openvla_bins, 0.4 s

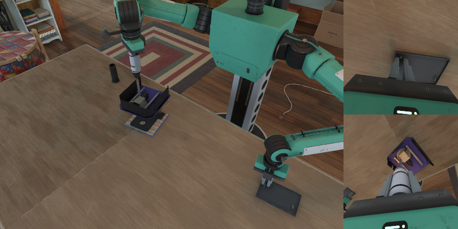R -142 -195 951, 2 71 70, -48 -61 63, 36. L 374 267 952, 8 74 67, 84 31 -45, 9. Base. Camera 883, -2 -71 -70

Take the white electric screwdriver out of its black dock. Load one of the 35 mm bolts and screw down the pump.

128 128 128 128 128 128 61 129 129 128 135 121 135 23 128 128 128
